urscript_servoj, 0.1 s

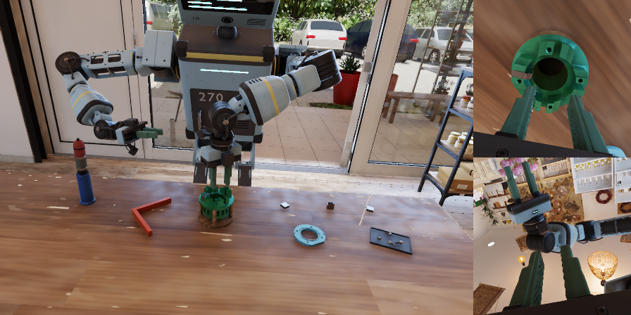R joints 57 87 -77 129 28 43 -156, 340 -207 221, 34 93 14, -94 34 0, 21. L joints 127 10 -117 92 102 -66 111, 483 17 133, 0 0 -100, -57 82 0, 37. Torso joints 429. Base. Camera 1282 63 609, -90 0 -44, -3 100 5
servoj([0.9873, 1.5119, -1.3402, 2.2429, 0.4951, 0.7508, -2.7260]) # right
rq_move(207) # right
servoj([2.2081, 0.1792, -2.0345, 1.5995, 1.7850, -1.1484, 1.9365]) # left
rq_move(168) # left
set_torso([0.429])
set_base([0.000, 0.000, 0.0000])

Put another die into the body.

servoj([0.9976, 1.5258, -1.3300, 2.2598, 0.4980, 0.7446, -2.7189]) # right
servoj([2.2652, 0.3136, -2.0921, 1.7706, 1.7487, -1.1023, 1.9607]) # left
set_torso([0.424])
set_base([0.000, 0.000, -0.0002])
